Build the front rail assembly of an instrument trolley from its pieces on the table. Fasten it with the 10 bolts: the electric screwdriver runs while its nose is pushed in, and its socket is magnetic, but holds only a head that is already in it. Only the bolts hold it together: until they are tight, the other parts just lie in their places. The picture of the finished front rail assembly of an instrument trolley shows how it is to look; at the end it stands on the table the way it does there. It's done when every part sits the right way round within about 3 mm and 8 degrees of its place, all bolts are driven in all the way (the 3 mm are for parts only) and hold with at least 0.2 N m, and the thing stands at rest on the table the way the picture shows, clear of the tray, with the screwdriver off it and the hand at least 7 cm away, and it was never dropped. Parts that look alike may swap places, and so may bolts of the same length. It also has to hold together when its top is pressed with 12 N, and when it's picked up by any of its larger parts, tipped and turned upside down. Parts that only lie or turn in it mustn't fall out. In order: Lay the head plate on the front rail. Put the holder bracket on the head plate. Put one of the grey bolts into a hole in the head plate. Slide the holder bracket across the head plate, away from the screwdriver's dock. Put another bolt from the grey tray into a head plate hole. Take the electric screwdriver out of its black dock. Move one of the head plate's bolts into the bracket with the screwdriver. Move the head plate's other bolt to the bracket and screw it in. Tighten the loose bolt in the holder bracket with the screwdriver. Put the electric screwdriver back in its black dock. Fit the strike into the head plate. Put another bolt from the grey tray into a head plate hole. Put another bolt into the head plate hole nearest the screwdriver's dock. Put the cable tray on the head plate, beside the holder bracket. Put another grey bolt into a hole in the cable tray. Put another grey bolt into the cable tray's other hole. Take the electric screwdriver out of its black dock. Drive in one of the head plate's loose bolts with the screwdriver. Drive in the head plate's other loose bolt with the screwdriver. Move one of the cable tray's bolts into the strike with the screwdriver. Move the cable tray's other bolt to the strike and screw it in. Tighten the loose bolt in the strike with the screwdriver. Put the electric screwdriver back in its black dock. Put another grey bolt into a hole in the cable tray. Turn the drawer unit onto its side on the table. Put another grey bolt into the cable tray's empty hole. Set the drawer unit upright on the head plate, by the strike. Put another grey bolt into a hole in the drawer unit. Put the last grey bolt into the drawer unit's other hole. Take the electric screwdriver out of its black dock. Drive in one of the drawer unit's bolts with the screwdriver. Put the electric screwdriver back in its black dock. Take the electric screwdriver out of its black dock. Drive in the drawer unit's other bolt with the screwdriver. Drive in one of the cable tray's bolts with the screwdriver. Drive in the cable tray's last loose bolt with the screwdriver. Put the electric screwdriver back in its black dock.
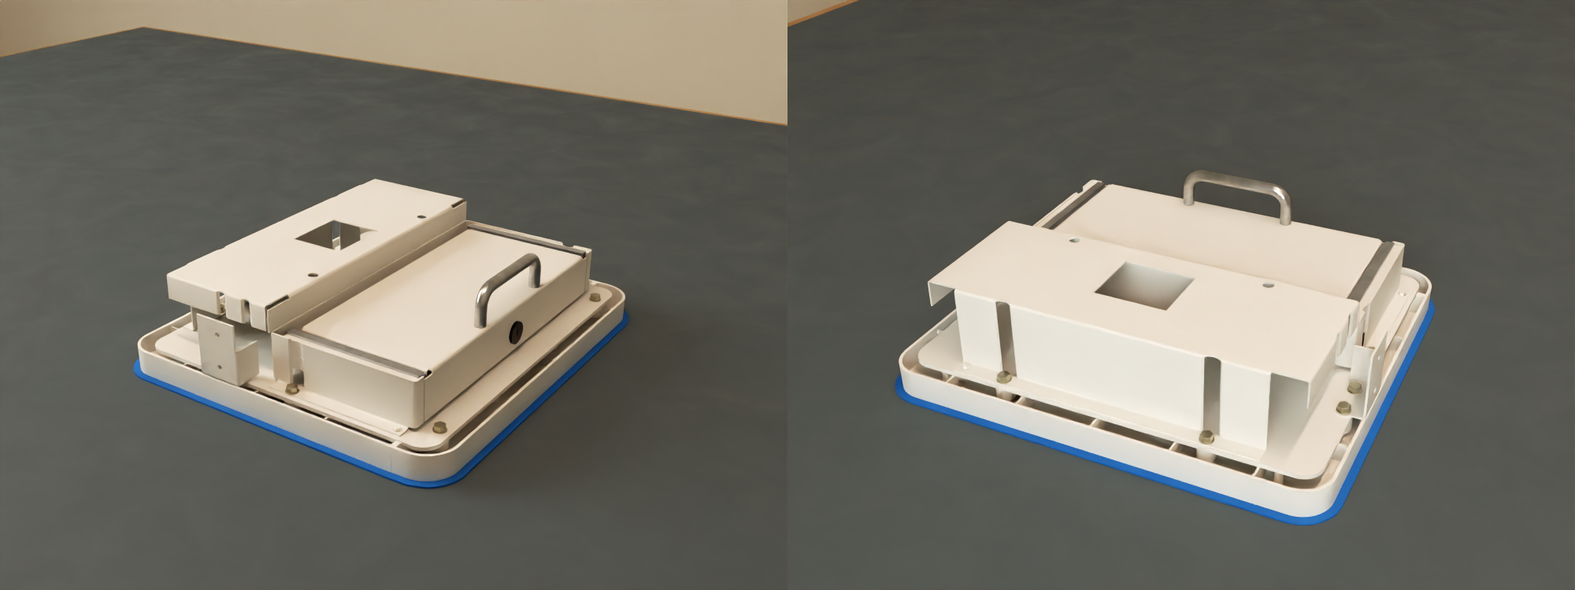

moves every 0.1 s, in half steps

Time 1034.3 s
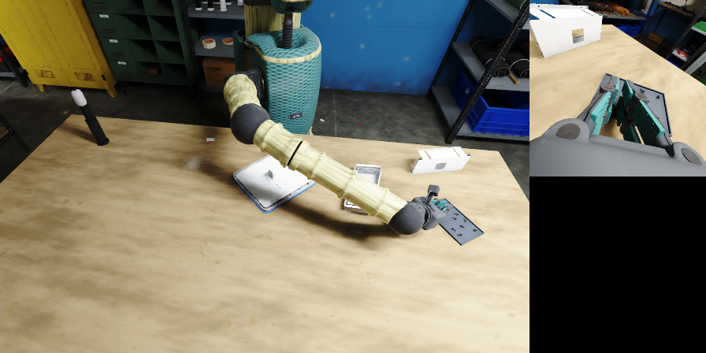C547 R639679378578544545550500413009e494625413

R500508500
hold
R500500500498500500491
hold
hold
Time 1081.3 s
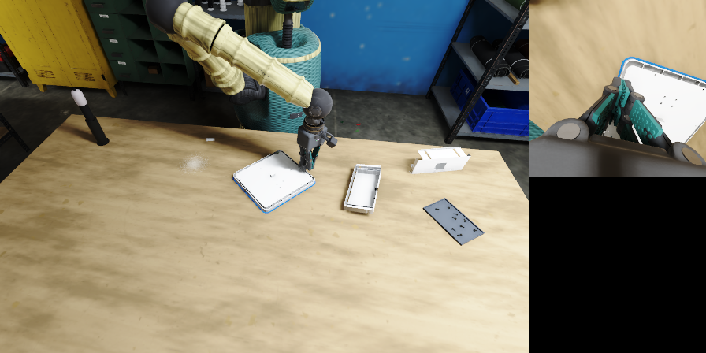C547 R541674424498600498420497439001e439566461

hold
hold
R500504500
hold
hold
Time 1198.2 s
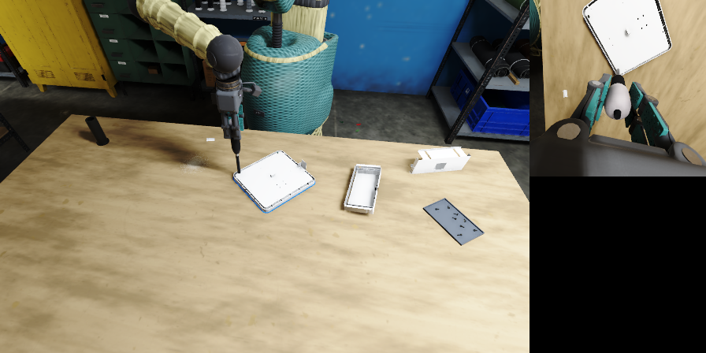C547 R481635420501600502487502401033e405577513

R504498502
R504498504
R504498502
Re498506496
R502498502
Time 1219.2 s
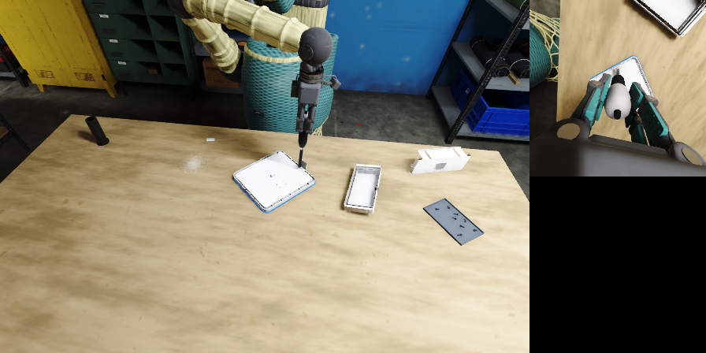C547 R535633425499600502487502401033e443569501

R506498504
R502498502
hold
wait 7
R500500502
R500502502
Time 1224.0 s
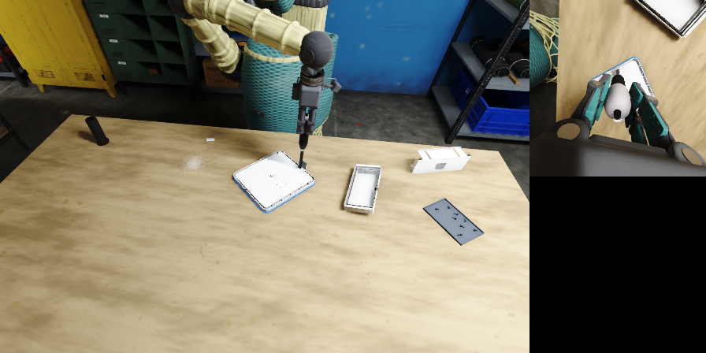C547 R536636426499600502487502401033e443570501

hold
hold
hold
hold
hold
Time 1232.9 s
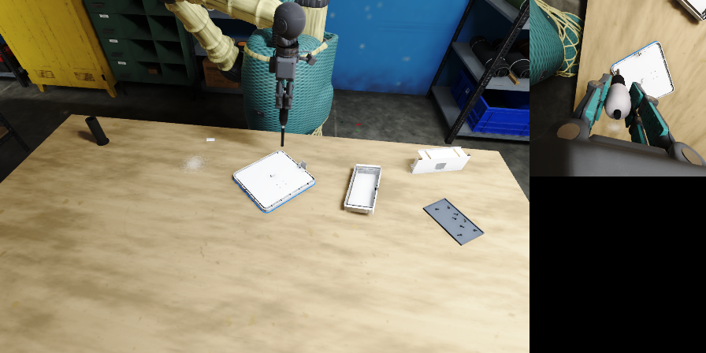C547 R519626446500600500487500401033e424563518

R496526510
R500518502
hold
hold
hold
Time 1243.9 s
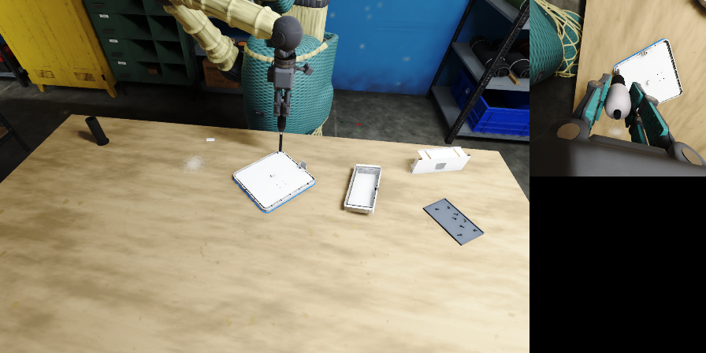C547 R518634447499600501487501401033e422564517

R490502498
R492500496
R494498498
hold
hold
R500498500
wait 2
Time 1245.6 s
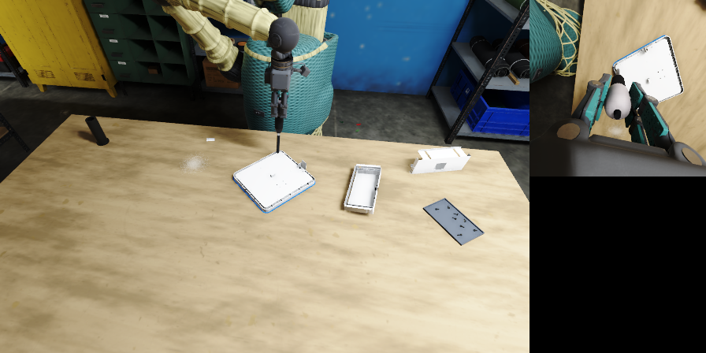C547 R516635447499600501487500401033e421565518

hold
hold
R500498502
hold
R498498504
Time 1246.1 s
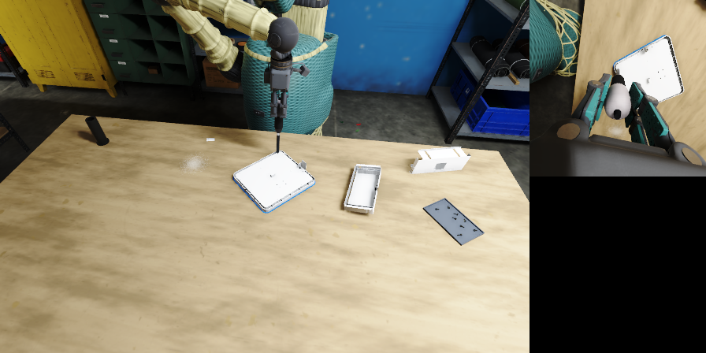C547 R516635447499600500487500401033e420565518

hold
R500498502502494500500
R502498502502482502500
R502500502502470502500
R500498500502464500500e485524477
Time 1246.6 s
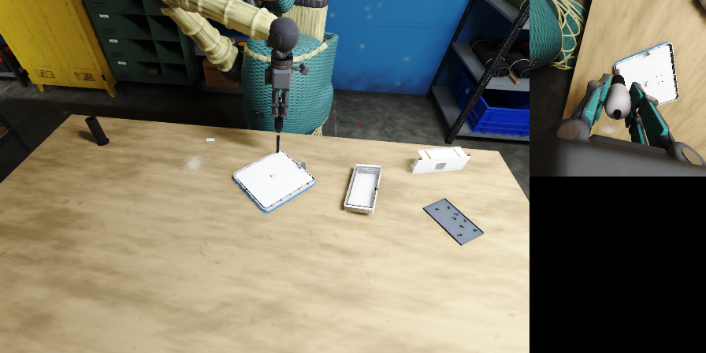C547 R516635448499600500503500400033e419566517

R498498500502464500500
R498500500502466500500
R500500500502466500500
R502498500502464500500e487524477
R500500502502464500500
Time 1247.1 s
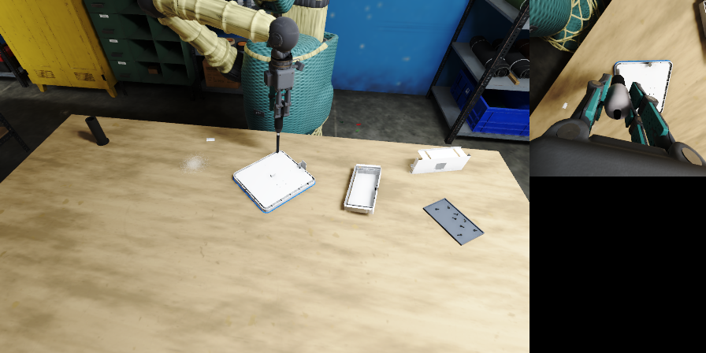C547 R516635447499600500536500407033e415572512

R500500502502466500500
R500500502502466500500
R500500502504466500500e489526479
R500500500504470500500
hold
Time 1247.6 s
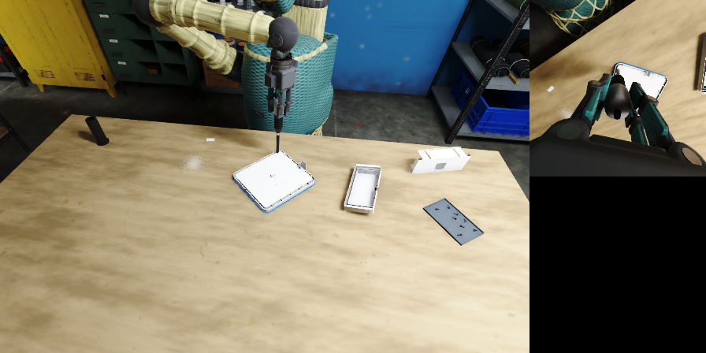C547 R516635447499600500562500421033e412578507

R502500498
R502500498
R502500496502500500500
R500500496
hold
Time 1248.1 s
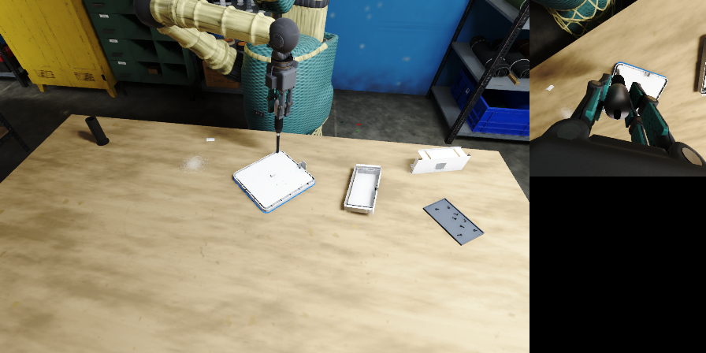C547 R516635447499600501562501421033e413578506

R500500498
hold
hold
hold
hold
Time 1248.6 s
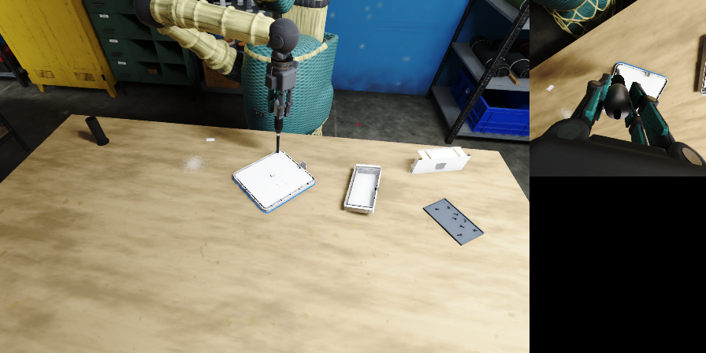C547 R516635446499600501562502421033e413578506

R500500502
hold
hold
hold
hold
hold
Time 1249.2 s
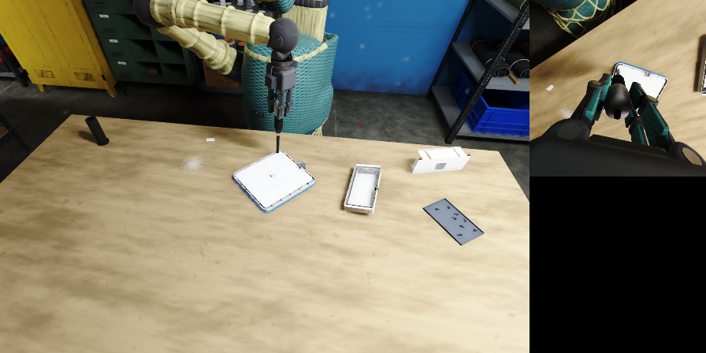C547 R516635447499600501562501421033e412578506

hold
hold
hold
R502500498
hold
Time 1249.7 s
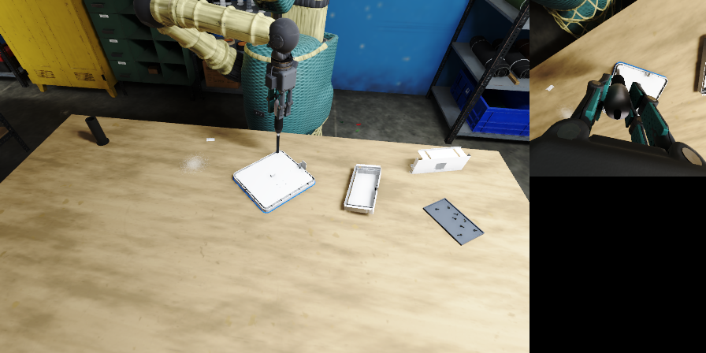C547 R516635447499600501562502421033e413578506

hold
R500500498
hold
hold
R502500502
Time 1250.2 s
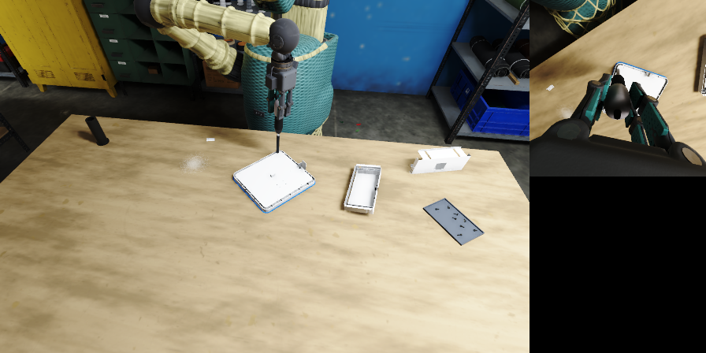C547 R516635446499600502562502421033e413578506

hold
R500500502
hold
hold
hold
hold
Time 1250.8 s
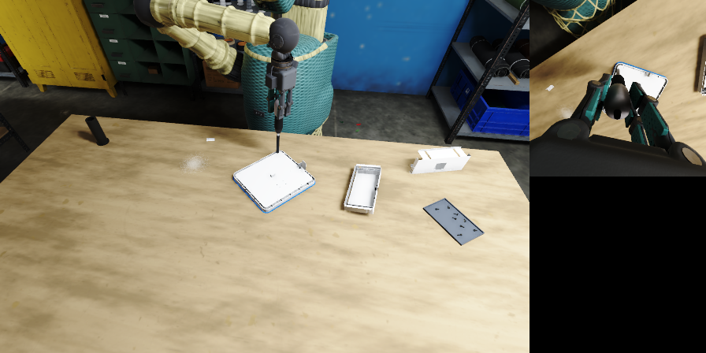C547 R516635447499600501562501421033e413578506

hold
hold
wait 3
R502500500
R502500498
R502498496
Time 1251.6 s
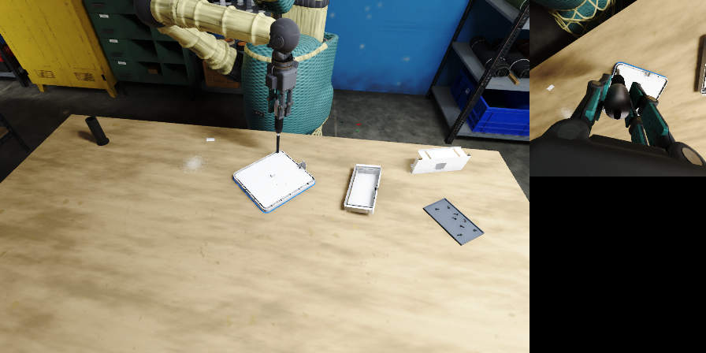C547 R516635446499600501562502421033e413578506

R502498496
hold
hold
R500500502
hold
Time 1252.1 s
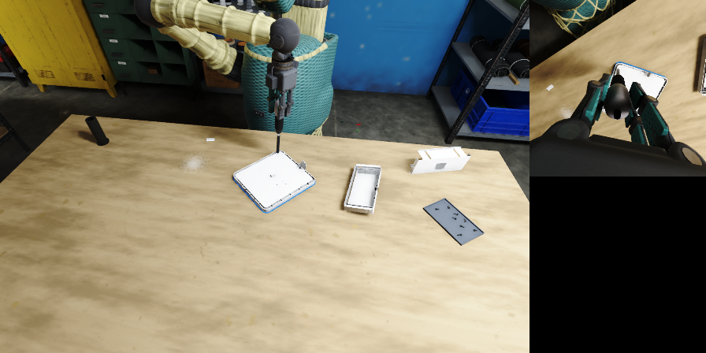C547 R516635446499600501562502421033e413578506

R500500502
R500500502
hold
hold
hold
R500500500
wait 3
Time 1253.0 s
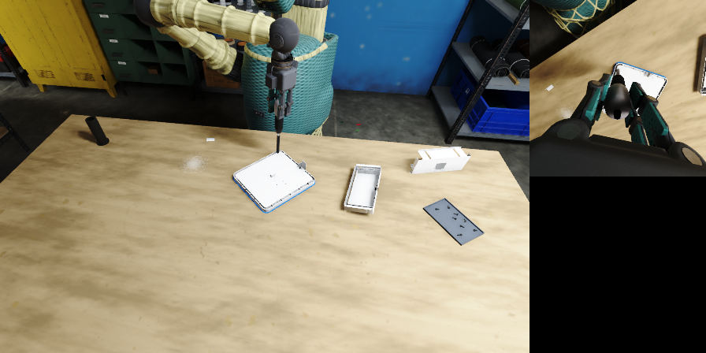C547 R516635447499600501562501421033e413578506

hold
hold
R500502500
hold
hold
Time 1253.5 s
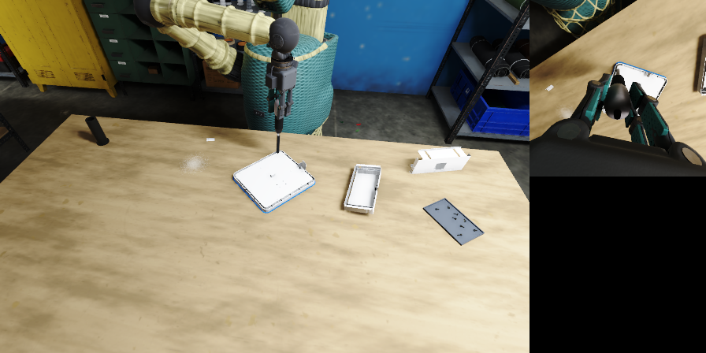C547 R516635447499600501562501421033e413578506

R500502498
hold
hold
hold
hold
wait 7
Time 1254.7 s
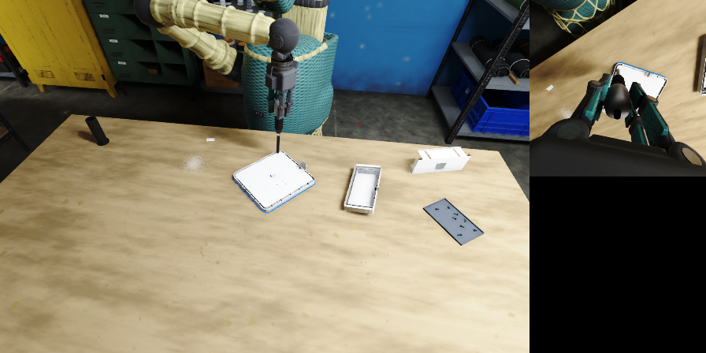C547 R516635446499600501562501421033e413578506

hold
hold
hold
hold
hold
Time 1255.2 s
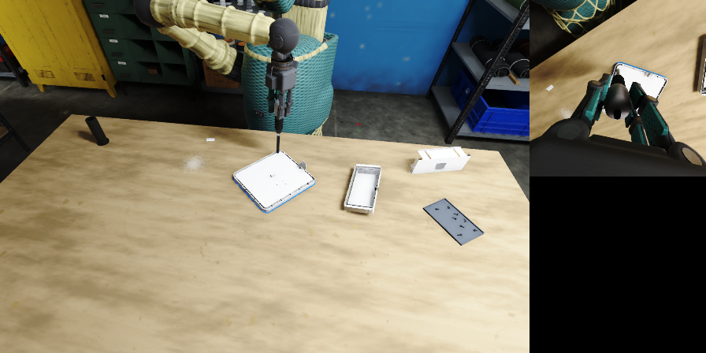C547 R516635446499600501562501421033e413578506

hold
hold
R500500500
R502496498
R502490498
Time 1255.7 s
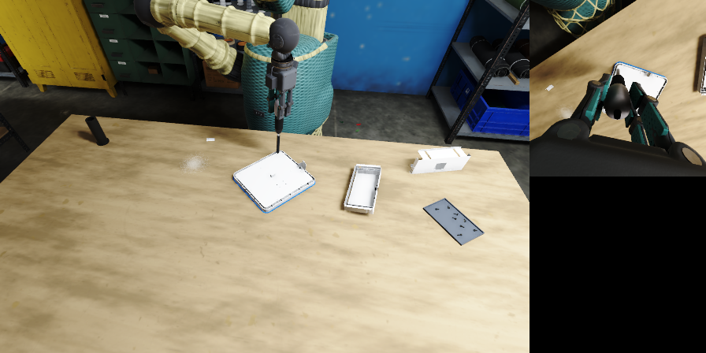C547 R516635446499600501562501421033e413578506

R500488500
R500486502
R500486500e498500498
R502482502
R502474504
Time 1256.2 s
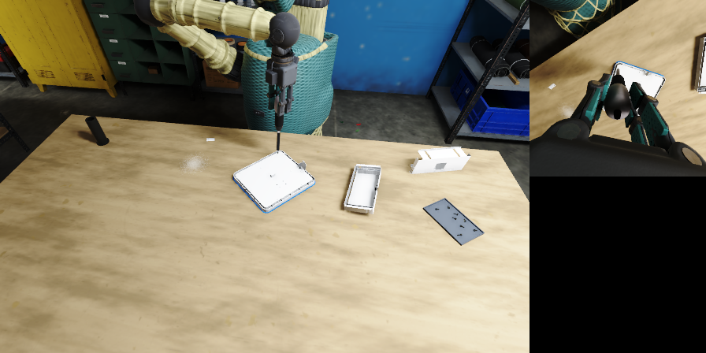C547 R516631446499600501562501421033e413577506

R500462504500504500500
R500454502500510500500
R502468502500520502500e513482515
R504488504500530502500
R504500502502534502500
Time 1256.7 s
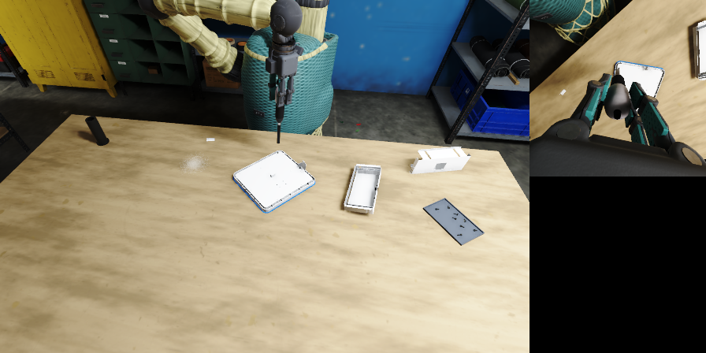C547 R517624447498600501547502412033e416572510

R504500502502536500500
R504500502500536500500
R504500502500536500500
R504500500500536500500e511484513
R504502498500536500500
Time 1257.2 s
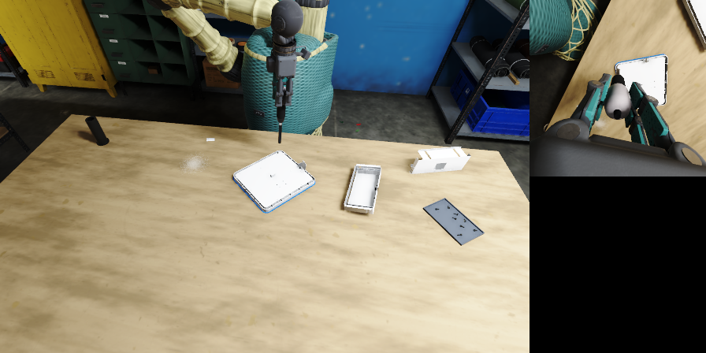C547 R518625447499600502514503401033e420567515

R504502498500536500500
R504500500498534500500
R502508500496530500500
R500518500498522502500
R500522498498512502500
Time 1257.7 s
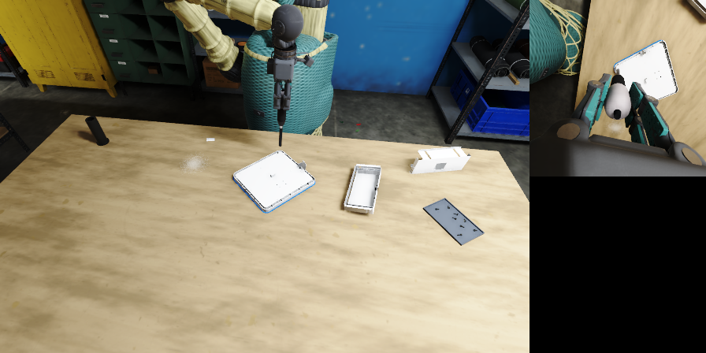C547 R518628447499600501487501401033e423562519

R500522498500504500500e496506494
R500514500
hold
hold
hold
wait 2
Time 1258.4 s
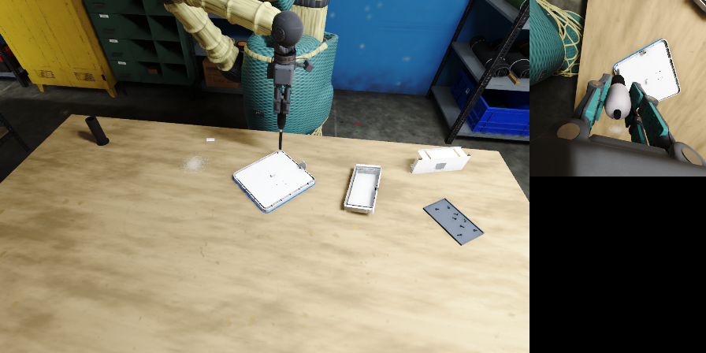C547 R518631447499600501487501401033e423563518

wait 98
R496500500
R490508500
R486514497
R490516498
R498512500
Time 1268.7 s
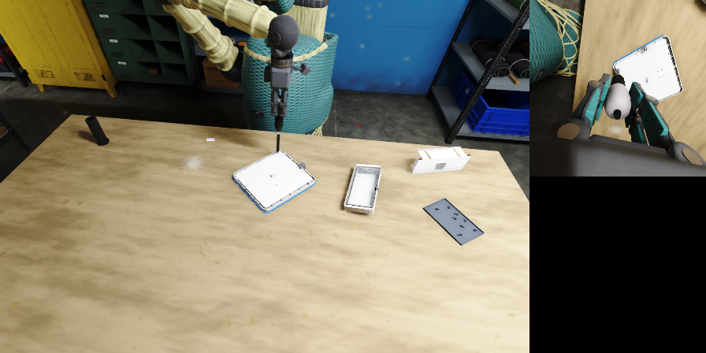C547 R516634446499600501487501401033e421564518

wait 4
R500498500
hold
hold
hold
R502500500
R502502498
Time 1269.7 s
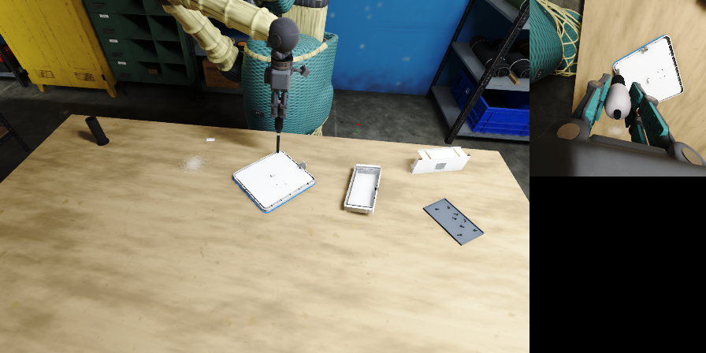C547 R516635446499600501487501401033e421564518

R502502500
hold
R500498504
hold
hold
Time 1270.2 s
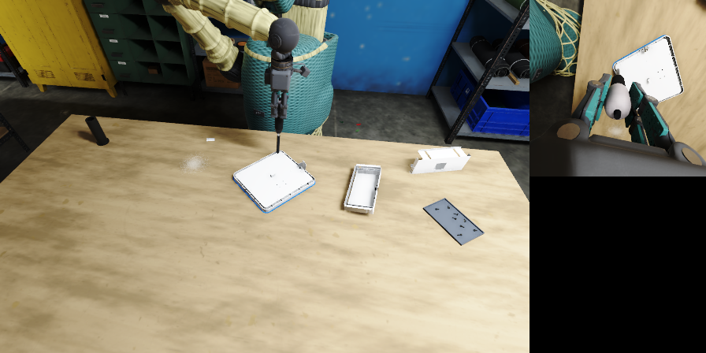C547 R516635447499600501487500401033e421564518

R500498502
R500498504
hold
R498498504
hold
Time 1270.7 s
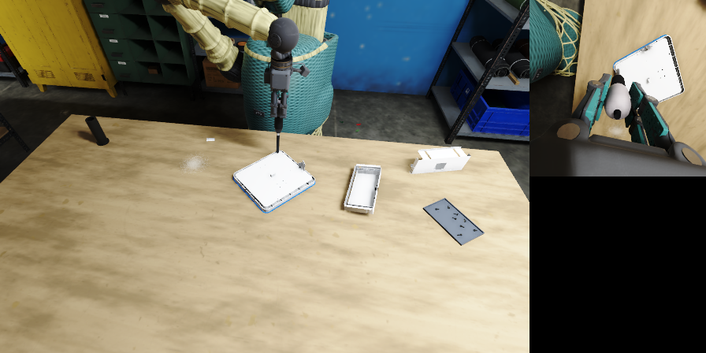C547 R516635447499600501487500401033e421564519

R500500502502488500500
R500500500502474500500e487520481
R500500500502466500500
R500500500502464500500
R500500500502464500500
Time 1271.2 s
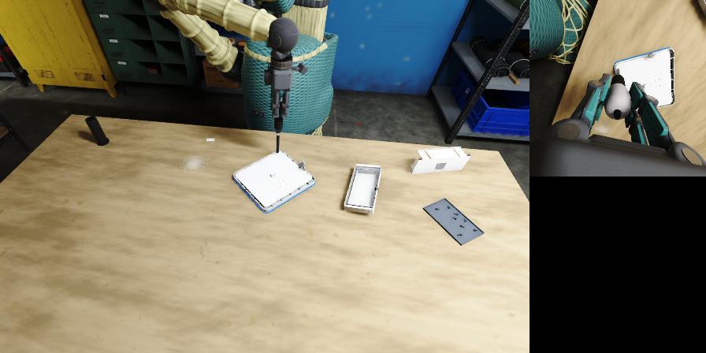C547 R516635447499600500513501401033e418568515

R500498500502466500500
R500498500502466500500e483524477
R500498500502464500500
R500498502502464500500
R500498502502466500500
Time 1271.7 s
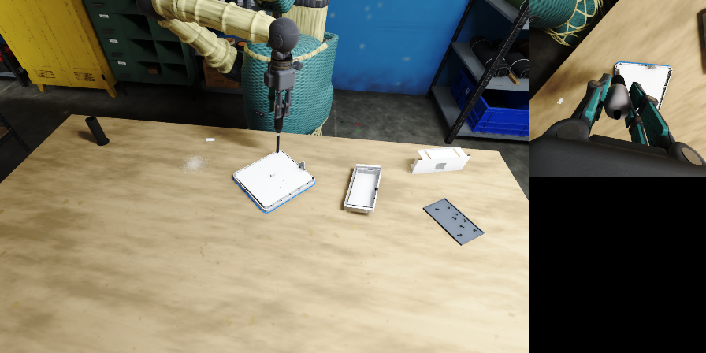C547 R516635447499600500545501411033e414573510

R500498502502466500500
R502498502502466500500
R502498500502476500500e493518486
hold
R502500498
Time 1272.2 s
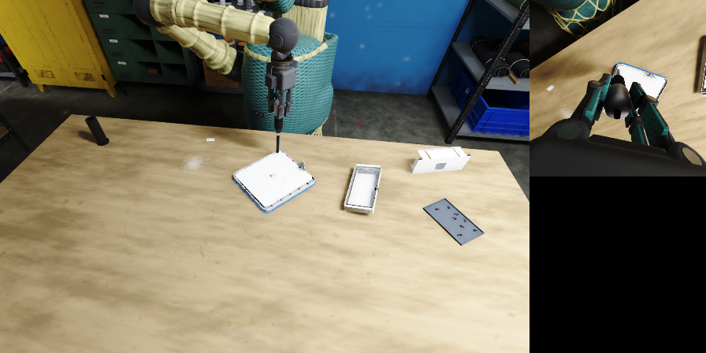C547 R516635447499600501562501422033e412578507

R502500496
R502500496
R502500496
R502500496
R502500496
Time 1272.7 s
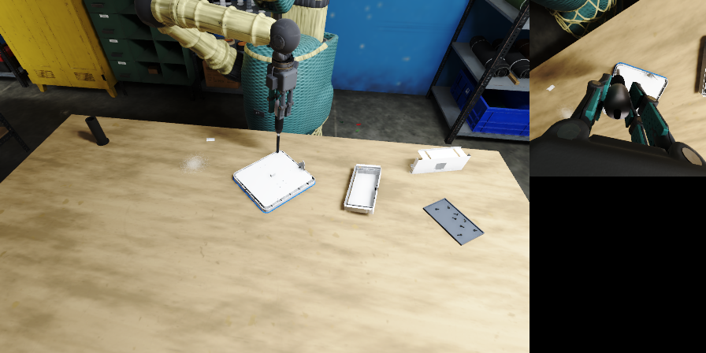C547 R517635446498600502562503422033e413578506

hold
hold
hold
R502500502
hold
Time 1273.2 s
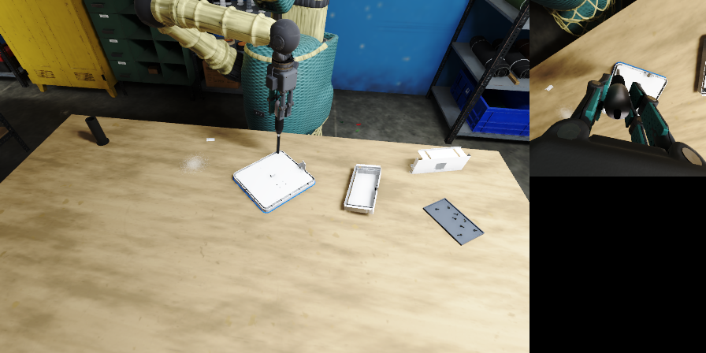C547 R517635446499600501562502422033e413578506

R500498502
hold
hold
hold
hold
R500498500498500500500
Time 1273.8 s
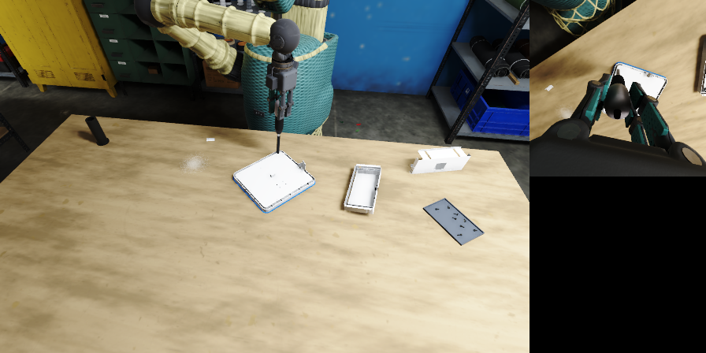C547 R517635446499600501562501422033e413578506

hold
hold
hold
hold
hold
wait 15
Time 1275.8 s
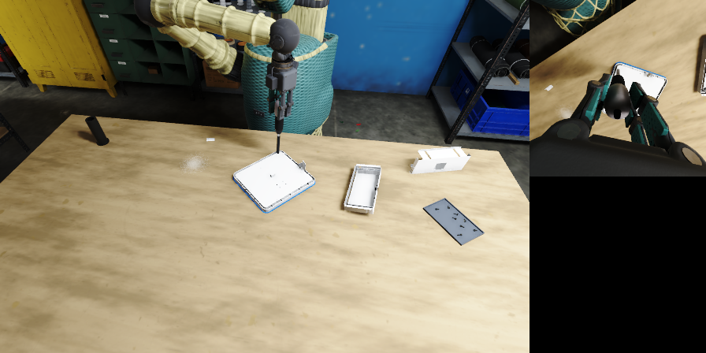C547 R516635446499600501562501422033e413578506

R502494502
R502492502
R502490500
R500490498
R500490498
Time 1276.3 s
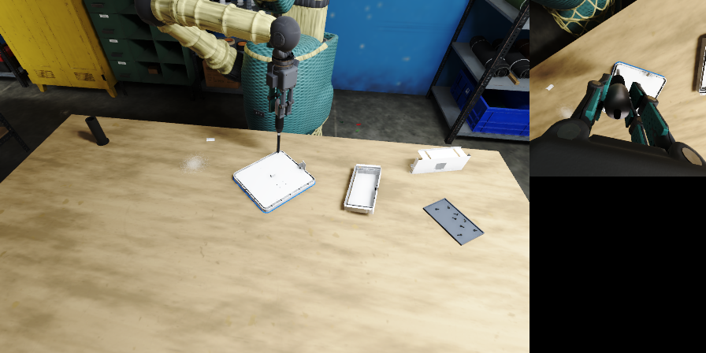C547 R517634446499600500562501422033e413577507

R498488500
R498478500
R498466502e502494504
R504458494498506500500
R513460481498514500500
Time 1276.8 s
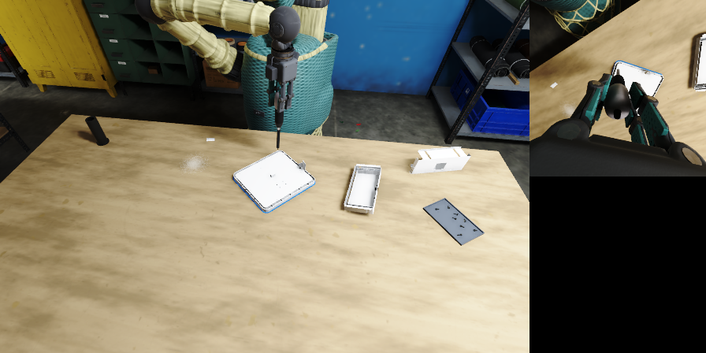C547 R516627446499600500561500420033e414575508

R525472471498524502500
R534488464496532502500
R536494460494534500500e551486488
R536494458496534500500
R536496458498536500500
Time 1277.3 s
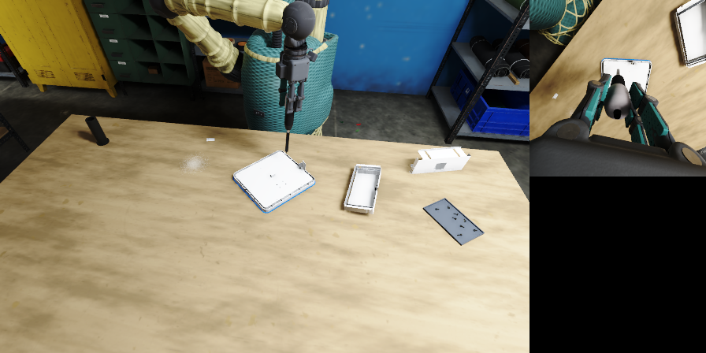C547 R525623436498600498536499407033e428570506

R536498462498536500500
R536496466498534498500
R536498466500534498500
R538500466502534498500e553500482
R538506466502536500500
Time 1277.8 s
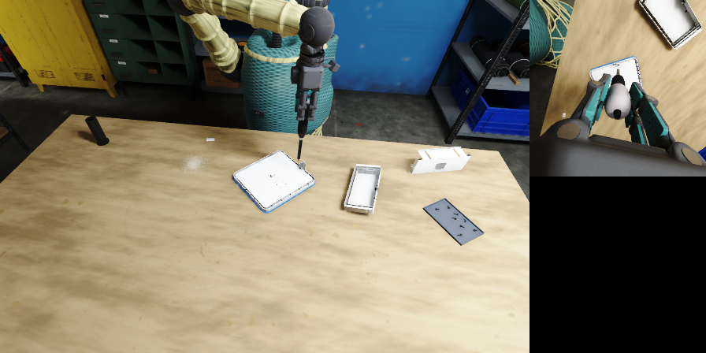C547 R535623426498600499503499400033e443568503

R531516473502530500500
R523526483502520498500
R510528490500510498500
R504526496
R502516502
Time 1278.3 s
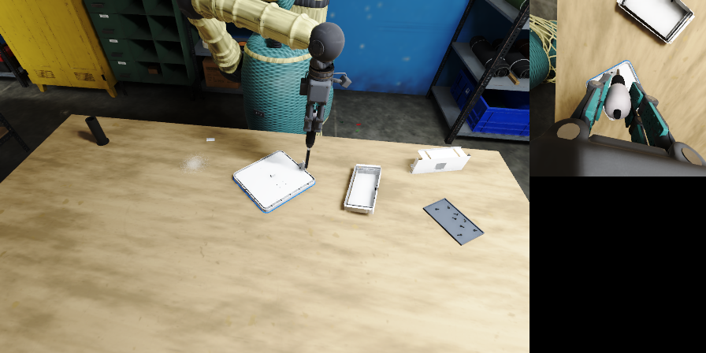C547 R540630421499600501487501401033e450569500

hold
hold
R500496500
hold
hold
hold
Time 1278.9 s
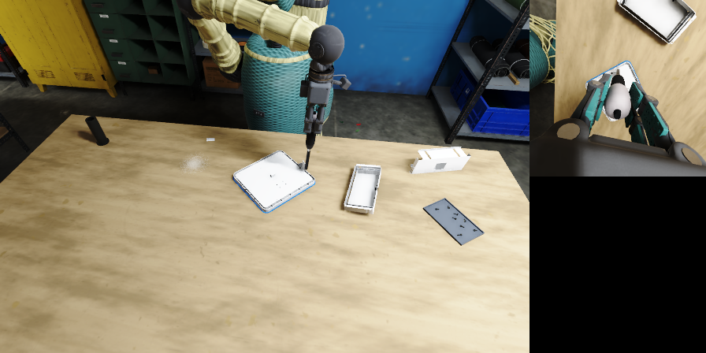C547 R541631421499600501487501401033e450569499

hold
hold
hold
hold
hold
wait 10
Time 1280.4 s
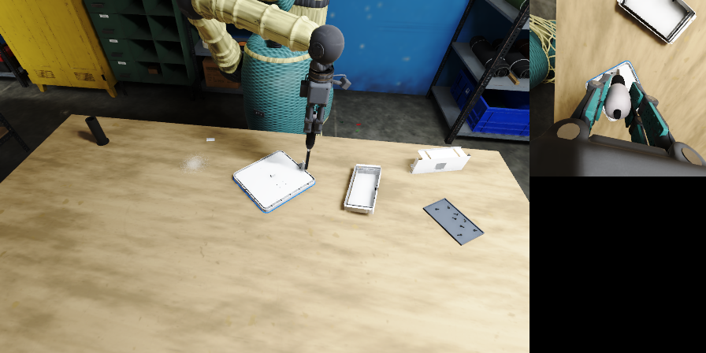C547 R540631421499600501487501401033e450569499

hold
hold
hold
hold
hold
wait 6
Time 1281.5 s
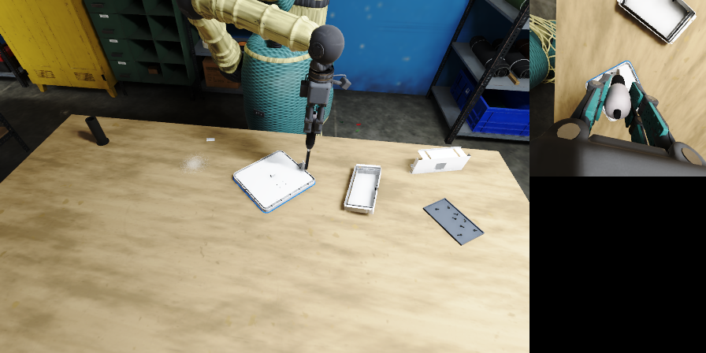C547 R540631421499600501487501401033e450569499

hold
hold
hold
hold
hold
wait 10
